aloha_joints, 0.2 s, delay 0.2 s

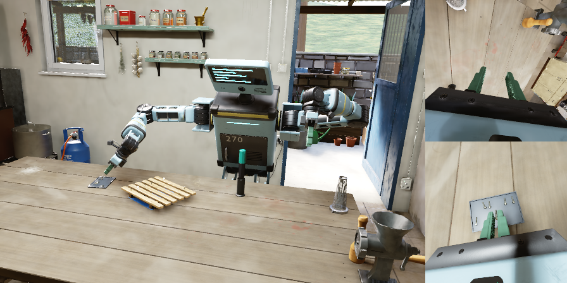R joints 117 89 -107 102 -134 81 104, 408 -672 66, 6 -63 -77, -98 -17 6, 8. L joints 152 71 -91 123 -85 93 143, 457 330 328, 42 0 -91, 91 0 42, 44. Torso joints 369. Base. Camera 1877 246 691, -94 -22 -26, -24 97 3
[2.647, 1.236, -1.594, 2.155, -1.485, 1.625, 2.491, 0.40, 2.049, 1.545, -1.872, 1.784, -2.336, 1.410, 1.811, 0.08, 0.369, 0.000, 0.000, 0.000]

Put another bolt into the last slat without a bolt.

[2.647, 1.236, -1.594, 2.156, -1.485, 1.625, 2.492, 0.40, 2.081, 1.542, -1.784, 1.827, -2.052, 1.478, 1.611, 0.00, 0.369, 0.000, 0.000, 0.000]
